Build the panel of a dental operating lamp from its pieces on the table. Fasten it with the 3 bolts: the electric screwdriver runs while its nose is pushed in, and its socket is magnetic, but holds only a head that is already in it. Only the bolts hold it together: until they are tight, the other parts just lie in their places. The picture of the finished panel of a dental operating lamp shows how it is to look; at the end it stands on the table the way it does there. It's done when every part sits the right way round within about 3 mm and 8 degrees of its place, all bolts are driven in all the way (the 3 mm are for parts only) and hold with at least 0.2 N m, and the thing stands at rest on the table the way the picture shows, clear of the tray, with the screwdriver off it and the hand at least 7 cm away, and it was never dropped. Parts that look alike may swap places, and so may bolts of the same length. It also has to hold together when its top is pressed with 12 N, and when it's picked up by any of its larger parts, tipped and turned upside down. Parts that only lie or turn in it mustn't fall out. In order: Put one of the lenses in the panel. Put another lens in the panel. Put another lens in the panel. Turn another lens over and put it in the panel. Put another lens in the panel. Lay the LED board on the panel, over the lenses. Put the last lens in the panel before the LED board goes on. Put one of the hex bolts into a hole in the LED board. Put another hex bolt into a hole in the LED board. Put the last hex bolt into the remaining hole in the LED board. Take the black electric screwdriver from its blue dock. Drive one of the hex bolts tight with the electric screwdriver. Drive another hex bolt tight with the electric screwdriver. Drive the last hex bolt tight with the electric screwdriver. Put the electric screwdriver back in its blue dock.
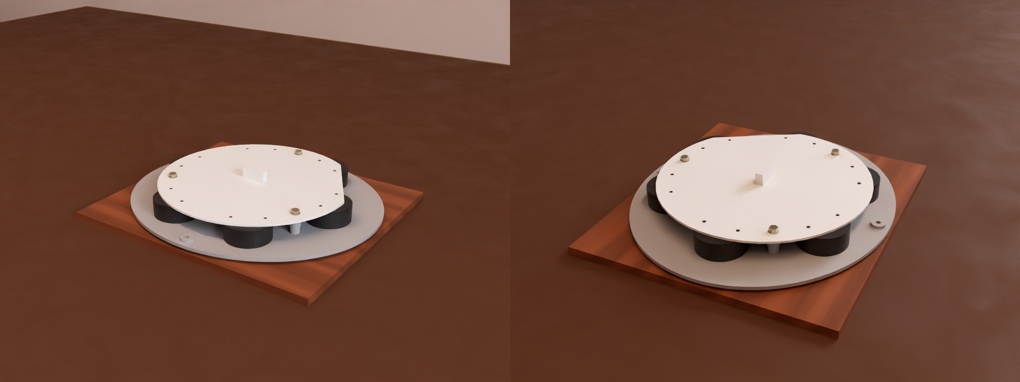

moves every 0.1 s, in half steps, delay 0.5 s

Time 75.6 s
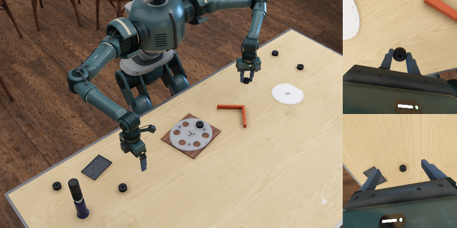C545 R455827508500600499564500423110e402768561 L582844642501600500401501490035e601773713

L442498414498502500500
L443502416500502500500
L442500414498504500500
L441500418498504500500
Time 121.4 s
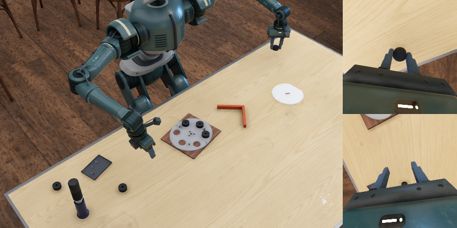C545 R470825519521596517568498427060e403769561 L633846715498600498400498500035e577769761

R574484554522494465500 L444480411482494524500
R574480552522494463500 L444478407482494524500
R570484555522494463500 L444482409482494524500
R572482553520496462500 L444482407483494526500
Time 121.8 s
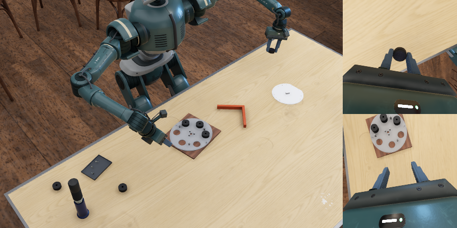C545 R486822531543584535571492430060e405771560 L623841699484598487401484497035e580769758

R572482553520496462500 L444480409485494526500
R570482553520496462500 L444478411484494524500e524500465
R570482551520498464500 L446478413484494524500
R568482549518498464500 L446478413483494526500
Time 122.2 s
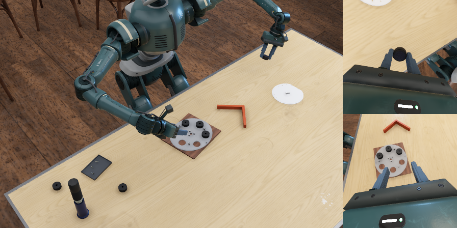C545 R500819541558566548572485432060e408776558 L612837682470592475405468496035e584771753

R565484547518500466500 L446478411485496526500
R561484546515500470500 L448476409484496524500e525508451
R557488546512500477500 L448476409485496526500
R553494541506500485500 L448476411485496526500
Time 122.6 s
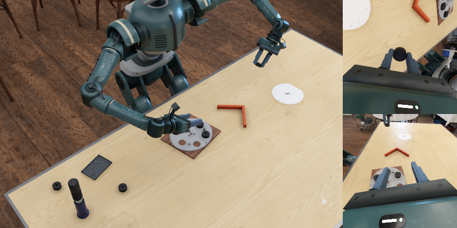C545 R518815555572535560569475432060e414783558 L598832659453580462414449497035e590772746

R546498535503500494500e532512499 L448478411485496526500
R537498530 L450478413485496526500e516516442
R527498523 L448478413485496526500
R516500514 L446476411485496526500
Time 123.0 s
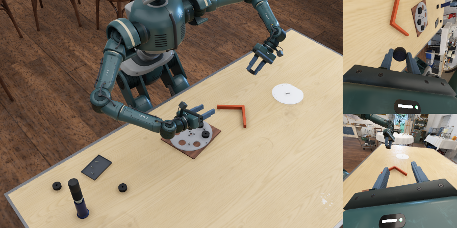C545 R532811565577508563562467429060e422793558 L586827640441565452426433501035e595774736

R507504505 L446476413487496526500
L448474413487498526500
L451476415487498526500
L450478413487498526500
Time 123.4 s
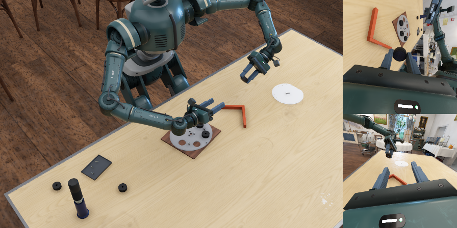C545 R542810573577501563560466427060e429797558 L575822620431546444440420507035e599778723

L455480420486498524500e486538429
L460480430488498521500
L471486451492498515500
L481490470495498511500
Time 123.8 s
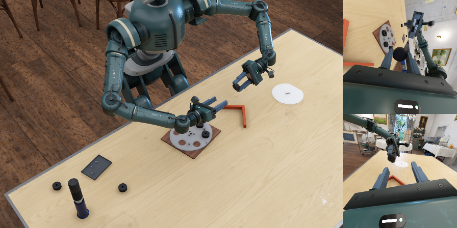C545 R545811575577501563560466427060e431797558 L563817601425526439457411515035e600785708

L492496485
hold
hold
hold
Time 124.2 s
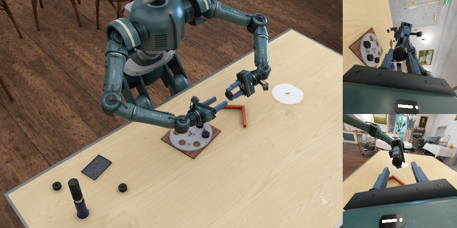C545 R545811575577501563560466427060e431797558 L553812583423506437473406523035e597794692

hold
hold
hold
hold
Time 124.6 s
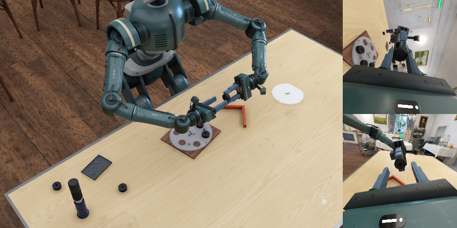C545 R545811575577501563560466427060e431797558 L551811579423501436478406525035e596796688

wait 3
R502500500500500500487
R504500504
R509500507
R515502512
R522502516
R522502518
R520500516
R513500511
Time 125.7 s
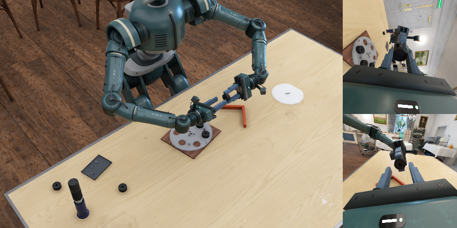C545 R545811575577501563560466427047e431797558 L551811579423501436477406525035e596796688

R509500505
hold
hold
R500500500500500500460
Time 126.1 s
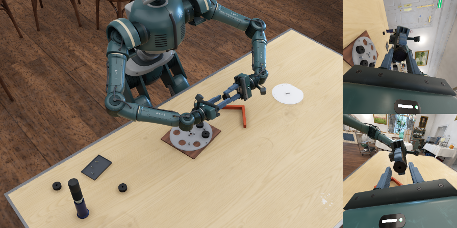C545 R549811579577501563560466427047e435798559 L551811579423501436477406525035e596796688

R500500500500500500460
R500500500500500500460
R500500500500500500463
hold
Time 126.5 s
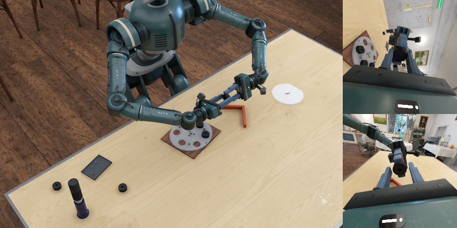C545 R551811580577501563560466427047e436799559 L551811579423501436477406525035e596796688

hold
hold
R500500500
hold
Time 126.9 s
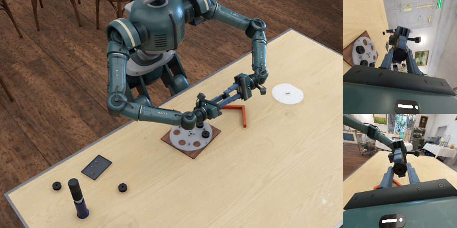C545 R551811580577501563560466428035e436799559 L551811579423501436477406525035e596796688

hold
hold
hold
L500500500498500500521
hold
hold
L500498500
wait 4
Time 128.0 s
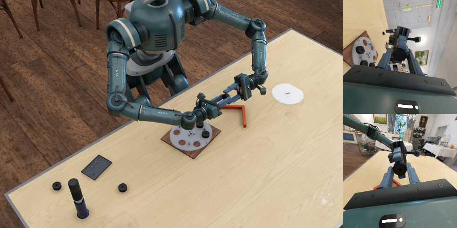C545 R551811580577501563560466427035e436799559 L551811579423501436478406526049e596796688

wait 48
R496500496 L507500507
R491500493 L518500514
R485498488 L533502527500500498500
R478498482500500504500 L546504537499502492500
R470494479499500512500 L559510546498502482500
R468488481496500521500 L563514546497502470500
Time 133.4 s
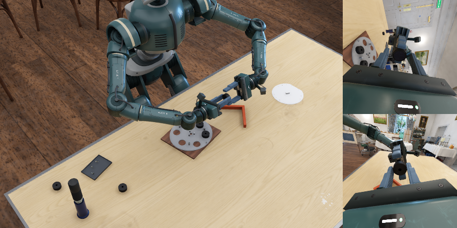C545 R551811580577501563560466427035e436799559 L551811579423501436478406526056e596796688

R468480481495502531500 L563522544496504460500
R466476484494504539500 L563528542495506450470
R466478486493504543500 L561530540494510446500
R466484486493506545500 L560530538494512446500e508462517
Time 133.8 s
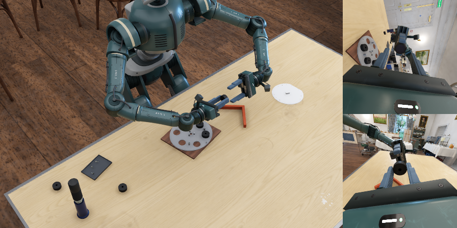C545 R548811578578502563560466427035e433798558 L557811585423503436475407526056e597795694

R466496484493508545500 L563530540494516446500
R464508484493510543500 L563528540496518448500
R464518484493512543500e494440501 L563528540498520448500
R464526484493512543500 L561526540498522448500e503476506
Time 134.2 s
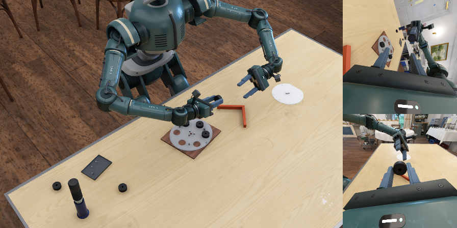C545 R541807574576520562565478427035e427786555 L571816594425523438450419530051e600788701

R462532484491514543500 L563528542501526450500
R462534484489516543500 L563530542503528451500
R464528484486518542500 L565524539503530453500
R462528484486518542500e511454509 L565526541505532455500
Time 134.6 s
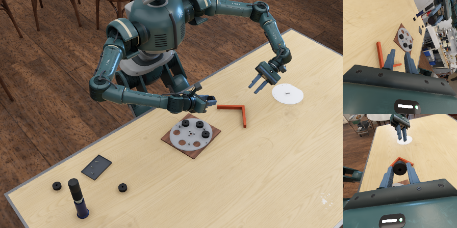C545 R533805570568548555565496424035e423770554 L585822603433550445426446541026e601781705

R460530484486520540500 L565526541507534457500e502484496
R460532482486520538500 L565526543509534457500
R460542482484520538500 L565522541510536459500
R460558482482522538500e528484501 L565526543512538461500
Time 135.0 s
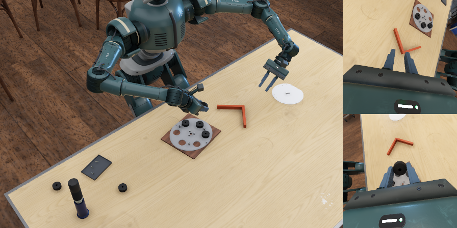C545 R525812567554572544555510417035e422760555 L599828612447573456421476556026e602777706

R462568482482524536500e526510495 L567526543514538462500
R460580482480524534500e527526491 L565524543516540464500
R464580482481520528500e527532489 L558520538519536470500
R470576485482518524500e529532491 L550516533517530474500
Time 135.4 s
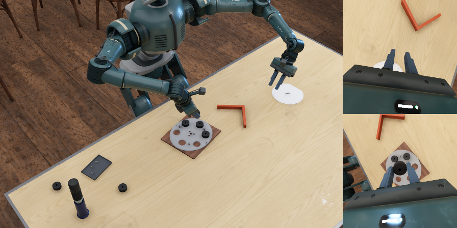C545 R516818563535589529538515409035e425751557 L613833621466589471433498574026e602774705

R479568488486514518500e523534493 L537512524512522481500
R487552493491508511500e515536494 L524506516509514489500
R494532497 L513500507
R498520500 L504500502502502498500
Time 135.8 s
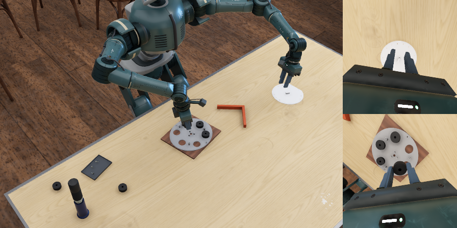C545 R508833559512599511518509402035e431752556 L627839631486598488459505591026e602773704

R500510500
hold
R500500500
hold
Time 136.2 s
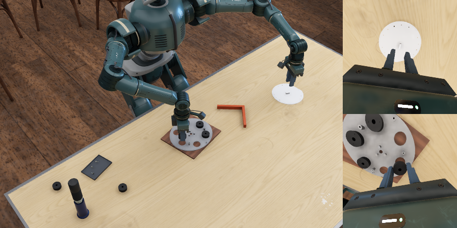C545 R503847557499600501507501400035e436759554 L636842637499600499476501597026e602772702

hold
hold
hold
hold
hold
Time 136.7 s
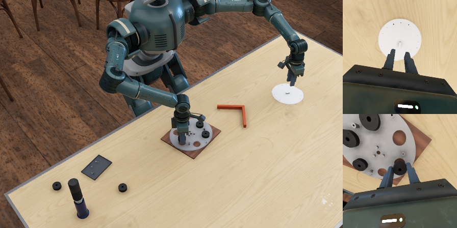C545 R503850557499600500507500400035e436761554 L637842637500600500477500597026e602772702

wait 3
R502504500500498500500
R502510500500494500500
R500518502500490500500
R500522502500488498500
R502520500500490498500
R500514500
R500508500
R500508500
hold
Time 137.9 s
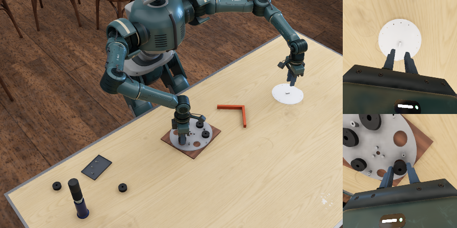C545 R503852557499600500510501400035e437762554 L637842637500600500477500597026e602772702

hold
hold
hold
hold
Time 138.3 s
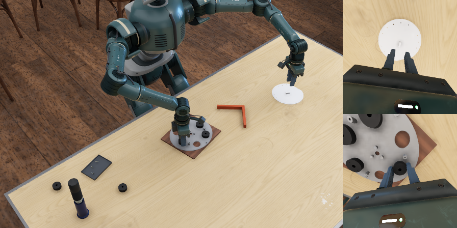C545 R503855557500600500516500401035e438764554 L636842637500600500477500597026e602772702

hold
hold
hold
hold
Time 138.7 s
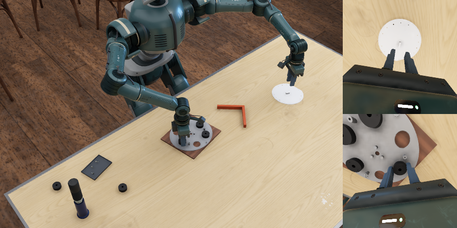C545 R503855557500600500516500401035e438764554 L636842637500600500477500597026e602772702

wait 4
R500506500
R500504500
R498502500
hold
R496502500
R498504500
R500504500
R500504500
hold
hold
hold
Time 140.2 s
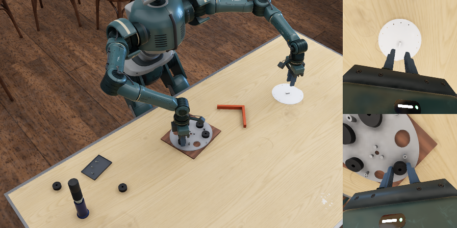C545 R503855557500600500516500401035e437764554 L637842637500600500477500597026e602772702

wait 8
R500504500500500500514
R500504500500500500507
hold
hold
hold
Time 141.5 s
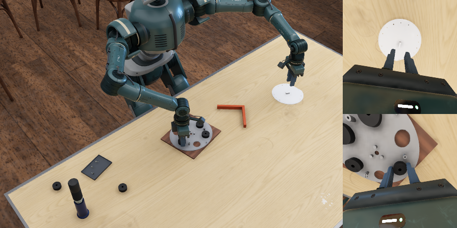C545 R503855557499600500515500401035e437764554 L636842637500600500477500597026e602772702

hold
hold
hold
hold
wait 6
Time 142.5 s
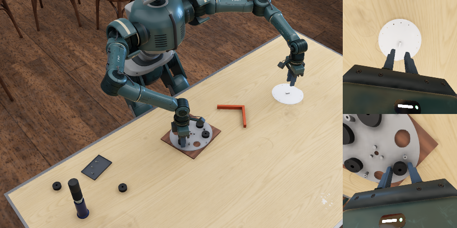C545 R503856557499600500515500401042e438764554 L637842637500600500477500597026e602772702

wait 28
R500494500
R500484500
R498470498
R491460495
R480458484500504500500
R467464469500508500500
R451476453500512500500
R437488438500516500522
R432496431500516500500
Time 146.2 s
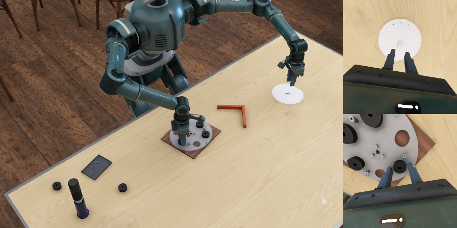C545 R503853557500600500515500401042e436763554 L637842637500600500477500597026e602772702

R430498429500516502500
R428498427500518502500
R428500429500518500500
R428500429500518500500
